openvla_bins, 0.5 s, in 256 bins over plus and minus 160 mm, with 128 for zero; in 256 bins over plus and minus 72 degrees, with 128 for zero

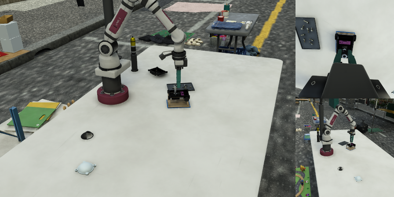R 155 -72 1524, 4 88 47, -1 47 -88, 19. Camera 1535, -4 -88 -47

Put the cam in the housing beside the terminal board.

128 133 132 128 128 128 0
